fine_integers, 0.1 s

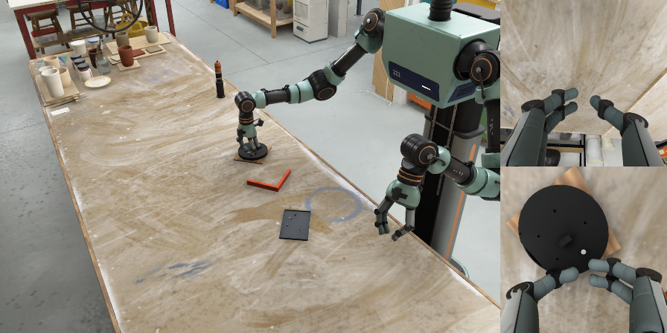R 525 -453 37, 0 0 -100, -23 97 0, 12, tips 0 -15 130, 12 14 130, -12 14 130. L 500 360 226, 36 10 -93, -18 98 4, 17, tips 0 18 146, 12 -16 146, -12 -16 146. Base. Camera 1213 1050 1108, -34 -75 -57, -89 45 -6
52505,-45262,3729,-3713,31165,47,1210,0,-1500,12952,1152,1437,13011,-1151,1402,13025,50031,35952,22613,-2440,27565,1016,1701,0,1807,14586,1151,-1596,14615,-1151,-1613,14637,0,0,0

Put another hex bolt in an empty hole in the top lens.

52554,-45272,3817,-3509,31195,48,1187,0,-1507,12944,1151,1448,13004,-1152,1414,13018,50030,35955,22610,-2439,27567,1017,1713,0,1779,14577,1151,-1524,14607,-1151,-1623,14632,-4,-1,-2
